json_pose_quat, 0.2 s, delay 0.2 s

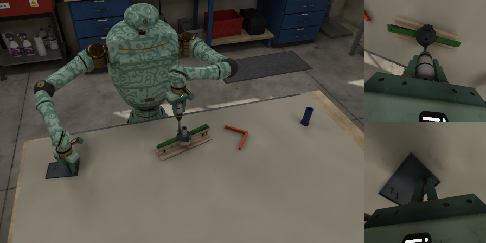R 512 -452 17, 0 0 -100, 65 76 0, 10. L 448 98 209, 0 2 -100, 26 -97 -2, 36. Base. Camera 1556 -194 1159, -72 20 -66, 27 96 0
{"right": {"position": [0.512, -0.452, 0.017], "rotation": [0.002, 0.345, 0.939, -0.002], "gripper": 0.010}, "left": {"position": [0.448, 0.098, 0.209], "rotation": [0.008, -0.992, -0.130, 0.001], "gripper": 0.036}, "base": [0.000, 0.000, 0.000]}

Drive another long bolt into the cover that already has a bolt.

{"right": {"position": [0.517, -0.457, 0.016]}, "left": {"position": [0.448, 0.098, 0.205], "rotation": [0.005, -0.992, -0.129, 0.002], "gripper": 0.026}}
